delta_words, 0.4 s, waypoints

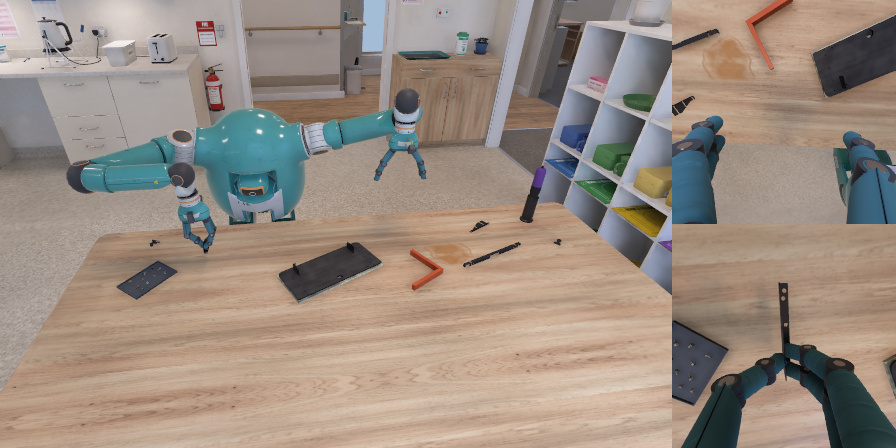R -411 730 1003, 8 100 0, 99 -8 10, 0, tips 0 -6 144, 12 6 146, -12 6 146. L 206 566 1148, 0 100 0, -99 0 -13, 126, tips 0 75 145, 12 -74 147, -12 -74 147. Base. Camera 1586, 0 55 84, 100 0 0

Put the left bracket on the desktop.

R right 2 up 4 tipright 1t500527483i500476486m500476486 L right 0
